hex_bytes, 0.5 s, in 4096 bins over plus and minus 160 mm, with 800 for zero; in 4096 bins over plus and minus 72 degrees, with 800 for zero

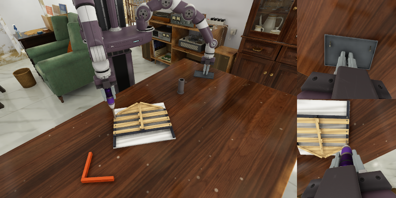R -223 481 626, 1 100 -3, -94 0 -35, 35. L 417 645 1102, -7 99 -15, -91 0 41, 10. Base. Camera 1423, -3 63 78, 100 5 0

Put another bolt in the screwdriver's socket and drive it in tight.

7F47F7805800800800FFF7FF7FB7FD804803801EC6800800800
